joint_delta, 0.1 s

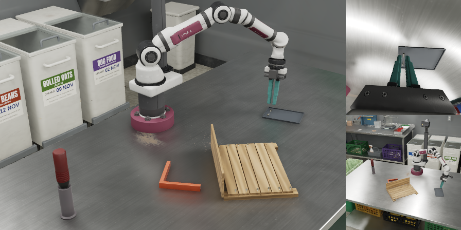R joints -56 59 66 -31 74 115, 301 383 44, 5 -20 -98, 96 27 0, 10. Camera 1293 -1259 952, -61 65 -45, 74 67 -3

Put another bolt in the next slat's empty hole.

R502502506502490503500
